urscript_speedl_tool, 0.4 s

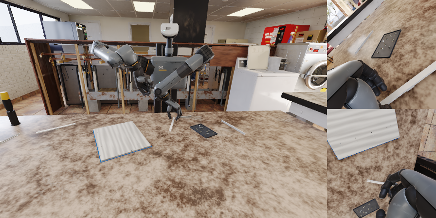R -52 215 775, 85 44 -28, -25 82 52, 10, tips 17 28 107, 26 65 109, 6 44 75, -13 41 66. L 81 455 946, 0 100 0, -98 0 19, 27, tips 17 -25 123, 25 -68 125, 6 -68 125, -13 -40 67. Base. Camera 1245, 1 38 92, 100 -2 0

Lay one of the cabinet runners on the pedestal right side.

speedl(in_tool([0.000, 0.000, 0.000, 0.00, 0.00, 0.00]), a=5) # right
rq_move(226) # right
set_thumb([0.000, 0.000, 0.000]) # right
set_index([0.000, 0.000, 0.000]) # right
set_middle([0.000, 0.000, 0.000]) # right
set_ring([0.000, 0.000, 0.000]) # right
speedl(in_tool([-0.002, 0.002, 0.028, 0.00, -0.01, 0.01]), a=5) # left
rq_move(184) # left
set_thumb([0.000, 0.000, 0.000]) # left
set_index([0.000, 0.000, 0.000]) # left
set_middle([0.000, 0.000, 0.000]) # left
set_ring([0.000, 0.000, 0.000]) # left
set_base([0.000, 0.000, 0.000])
